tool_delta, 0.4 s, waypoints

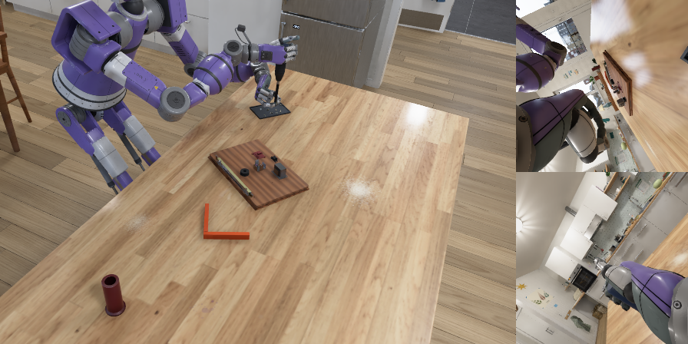R 172 614 1533, 70 -3 71, 71 -1 -70, 0, tips 65 95 80, 22 48 83, 5 44 81, -12 43 80. L 138 835 1484, 73 19 -66, 67 3 74, 0, tips 18 -39 106, 20 -51 107, 7 -45 62, -10 -43 56. Base. Camera 1717, 5 62 79, 100 -8 0

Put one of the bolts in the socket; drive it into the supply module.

R501500500500499500500t499500500i500500496m500501496r500500498 L495500500500500500501t500497498i500503498m500500500r500500500 B500500500
